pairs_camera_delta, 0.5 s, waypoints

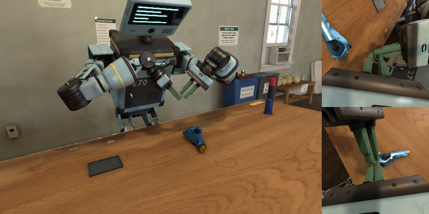R 78 -45 808, 67 70 25, 5 30 -95, 2. L 104 -58 807, -67 72 19, -67 -70 27, 16. Base. Camera 1143, -5 -95 -29

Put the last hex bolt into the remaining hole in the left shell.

R: position x=+0 y=+1 z=+0 grip=+14 | L: position x=+0 y=+0 z=+0 grip=-16 | base forward=+0 left=+0 turn_left=+0.0
